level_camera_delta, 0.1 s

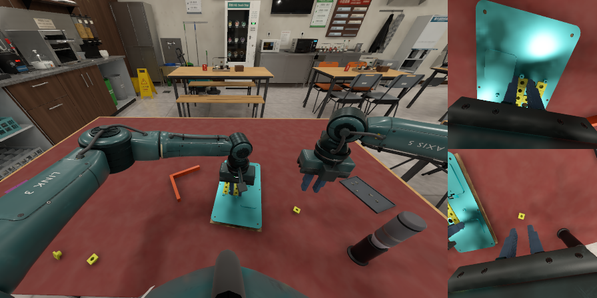R 256 361 280, 0 100 0, 99 0 -17, 23. L 45 459 335, 1 100 0, -98 1 17, 19. Base. Camera 493, 0 61 79, 100 0 0

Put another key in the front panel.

R500500500500500500500 L499501500500500500515 B500500500
